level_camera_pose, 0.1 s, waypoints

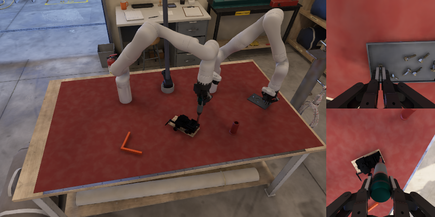R 209 810 863, 0 100 1, 50 0 -87, 34. L 750 1064 1116, 9 99 8, -64 0 76, 3. Camera 1093, 0 71 70, 100 0 0
R552703466500600501550500413034 L687766529509599508436500576003

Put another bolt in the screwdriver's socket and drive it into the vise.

R552703466500600499550499413000 L687758529509599508436500577000
